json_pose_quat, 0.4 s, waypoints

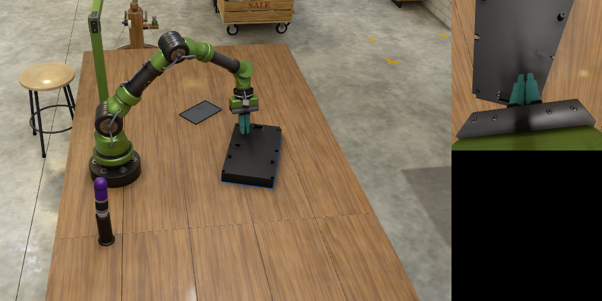R 455 99 834, 4 -19 -98, -99 -11 -2, 6. Camera 143 -1389 1902, 13 78 -61, 99 -14 3
{"arm": {"position": [0.455, 0.099, 0.834], "rotation": [0.057, 0.740, -0.665, 0.080], "gripper": 0.006}}

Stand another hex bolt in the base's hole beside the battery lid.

{"arm": {"position": [0.447, 0.099, 0.845], "rotation": [0.165, 0.747, -0.591, 0.256], "gripper": 0.000}}
